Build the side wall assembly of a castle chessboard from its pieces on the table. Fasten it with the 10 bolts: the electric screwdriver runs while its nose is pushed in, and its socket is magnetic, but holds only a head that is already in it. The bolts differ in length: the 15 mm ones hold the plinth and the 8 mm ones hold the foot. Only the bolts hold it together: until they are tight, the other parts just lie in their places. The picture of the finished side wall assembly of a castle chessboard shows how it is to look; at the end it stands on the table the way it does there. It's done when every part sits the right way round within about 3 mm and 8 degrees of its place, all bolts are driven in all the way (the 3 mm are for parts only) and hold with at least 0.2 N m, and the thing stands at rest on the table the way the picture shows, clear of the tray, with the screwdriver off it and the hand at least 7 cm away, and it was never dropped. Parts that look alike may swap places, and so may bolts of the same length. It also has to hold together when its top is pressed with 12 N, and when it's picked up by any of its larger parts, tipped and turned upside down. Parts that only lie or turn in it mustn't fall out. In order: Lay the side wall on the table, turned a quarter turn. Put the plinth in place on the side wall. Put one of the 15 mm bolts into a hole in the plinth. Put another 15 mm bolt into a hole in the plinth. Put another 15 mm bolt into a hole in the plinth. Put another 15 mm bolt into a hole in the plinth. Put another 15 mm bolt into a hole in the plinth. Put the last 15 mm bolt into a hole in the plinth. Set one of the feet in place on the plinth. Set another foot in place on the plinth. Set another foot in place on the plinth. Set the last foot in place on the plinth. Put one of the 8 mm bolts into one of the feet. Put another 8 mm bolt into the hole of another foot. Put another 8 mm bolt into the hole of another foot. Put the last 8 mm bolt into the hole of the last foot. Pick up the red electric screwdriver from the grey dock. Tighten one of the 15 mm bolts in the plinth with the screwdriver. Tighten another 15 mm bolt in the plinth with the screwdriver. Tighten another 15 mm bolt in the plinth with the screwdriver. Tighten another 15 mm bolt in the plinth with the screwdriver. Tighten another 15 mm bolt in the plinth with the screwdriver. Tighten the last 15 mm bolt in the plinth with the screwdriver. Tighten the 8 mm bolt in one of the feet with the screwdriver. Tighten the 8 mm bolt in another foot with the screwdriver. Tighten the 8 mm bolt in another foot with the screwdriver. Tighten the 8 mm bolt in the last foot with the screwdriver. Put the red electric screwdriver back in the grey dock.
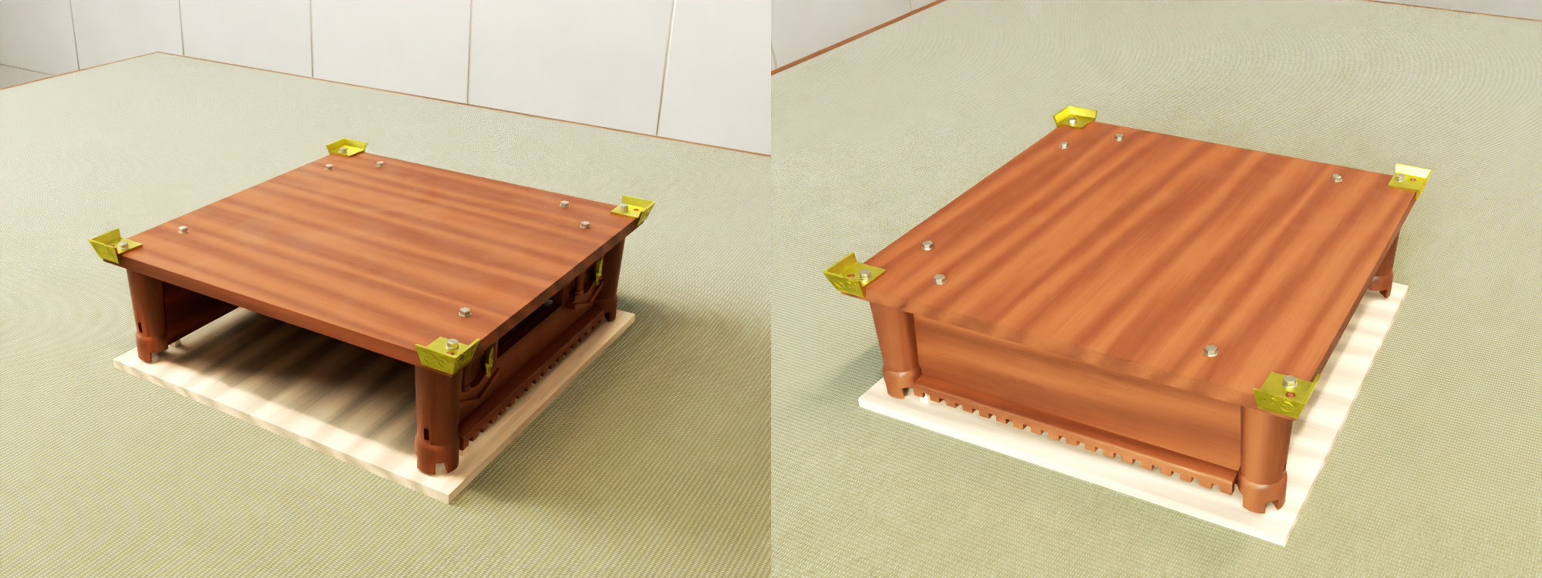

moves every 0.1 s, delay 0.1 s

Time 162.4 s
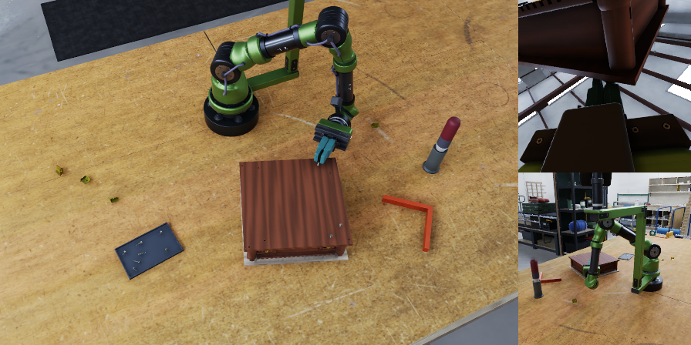C554 R539741438457486411590497457006e543674486

hold
hold
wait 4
R500501500
R500502499
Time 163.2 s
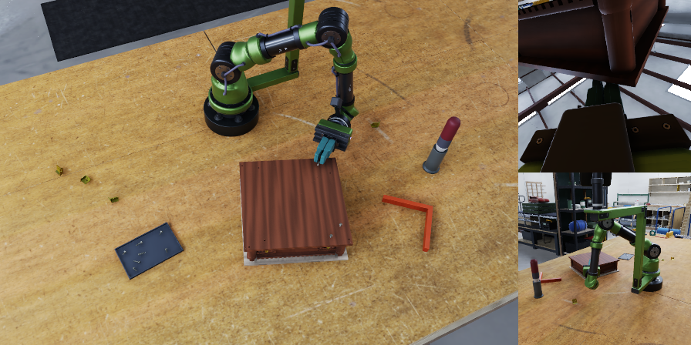C554 R539742438457486411590497457006e543675486

R500503499
R500503500500500500515
R500502500500499500504
R500500500
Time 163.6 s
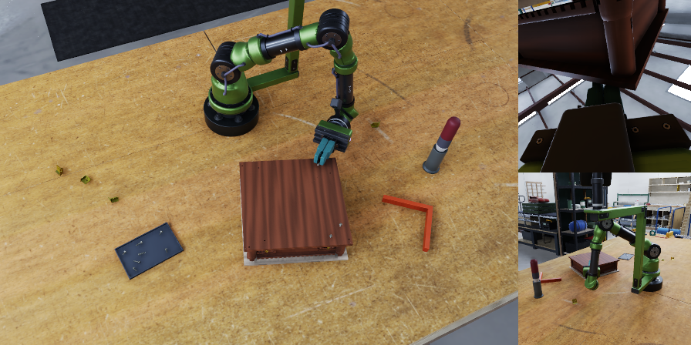C554 R539743438457486411590497457006e543676486

R500498500
R501496500500500500518
R501492501
R501488501
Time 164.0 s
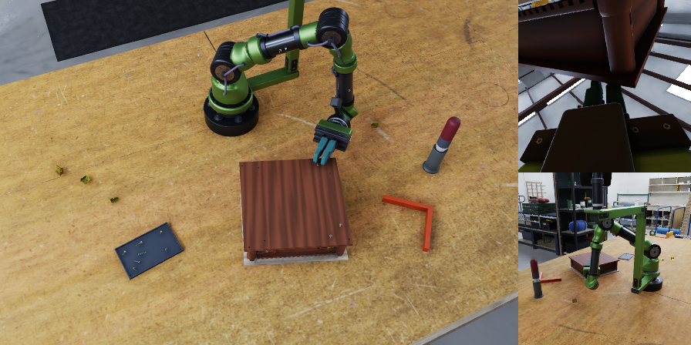C554 R539742438458486410591497458010e543675486

R501486502
R501486504
R501489504e494492501
R501494502
